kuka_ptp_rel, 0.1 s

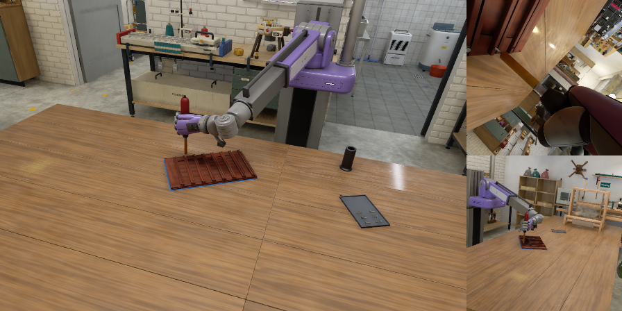R joints 19 74 228 -81 -83 10, 611 -422 143, -77 -63 -9, 63 -75 -19, 0, tips 36 64 103, 19 32 74, 5 29 74, -9 26 68, -20 28 66. Torso joints 655. Base. Camera 1623 38 663, -83 -20 -52, -27 96 5

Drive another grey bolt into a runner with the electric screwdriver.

PTP_REL {A1 0.05, A2 -0.05, A3 -0.1, A4 -0.02, A5 0.06, A6 0.04}
SET_index({index_x -0.9, index_y -0.4, index_z -0.9})
SET_ring({ring_x 1.2, ring_y 0.2, ring_z -0.4})
